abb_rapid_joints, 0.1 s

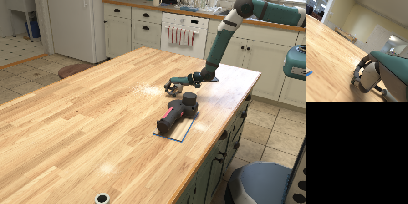R joints -20 73 94 -49 13, 656 245 11, 35 28 -89, 91 14 40, 0, tips 18 39 106, 20 52 108, 7 45 63. Torso joints 698. Base. Camera 78 1395 653, 45 -76 -47, -85 -52 4
MoveAbsJ [-20.3,72.8,94.0,-48.7,13.3], vmax, fine, tool0;
g_MoveTo 0.0;
Set_thumb [18.1,39.4,106.1];
Set_index [19.8,51.8,107.7];
Set_middle [6.8,45.4,63.0];
Set_torso [697.8];
Set_base [0.0,0.0,0.0];

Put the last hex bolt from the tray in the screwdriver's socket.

Set_thumb [18.6,42.6,104.6];
Set_index [20.3,47.4,105.0];
Set_middle [6.8,44.9,63.2];
